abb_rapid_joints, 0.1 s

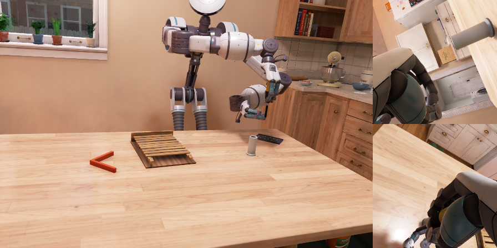R joints 108 11 -88 84 56 -92 87, 780 133 274, -13 -1 -99, 96 -25 -12, 21, tips 22 38 153, 33 78 154, 9 80 154. L joints 72 38 -85 106 -41 -74 22, 783 135 168, 77 64 -8, -64 75 -17, 0, tips 25 -50 132, 28 -66 135, 9 -55 82. Torso joints 490. Base. Camera 2050 -702 539, -91 30 -29, 29 96 8
T_ROB_R: MoveAbsJ [107.9,11.0,-88.4,84.5,56.0,-91.7,86.6], vmax, fine, tool0;
T_ROB_R: g_MoveTo 20.6;
T_ROB_R: Set_thumb [21.9,38.0,152.8];
T_ROB_R: Set_index [33.4,77.9,154.4];
T_ROB_R: Set_middle [9.3,80.1,153.7];
T_ROB_L: MoveAbsJ [72.0,38.1,-85.4,106.2,-41.5,-74.3,22.1], vmax, fine, tool0;
T_ROB_L: g_MoveTo 0.0;
T_ROB_L: Set_thumb [24.6,-50.4,132.5];
T_ROB_L: Set_index [27.7,-65.5,135.3];
T_ROB_L: Set_middle [8.7,-54.9,82.2];
Set_torso [490.0];
Set_base [0.0,0.0,0.0];

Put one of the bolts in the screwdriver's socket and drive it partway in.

T_ROB_R: MoveAbsJ [108.0,11.0,-88.5,84.5,55.9,-91.9,86.5], vmax, fine, tool0;
T_ROB_R: g_MoveTo 6.0;
T_ROB_R: Set_thumb [22.0,62.0,144.7];
T_ROB_R: Set_index [31.8,68.5,151.4];
T_ROB_R: Set_middle [8.2,65.5,146.9];
T_ROB_L: MoveAbsJ [71.7,38.0,-85.4,105.9,-41.7,-74.2,22.3], vmax, fine, tool0;
T_ROB_L: Set_thumb [23.0,-51.2,132.2];
T_ROB_L: Set_index [27.8,-63.1,134.0];
T_ROB_L: Set_middle [8.7,-54.9,84.7];
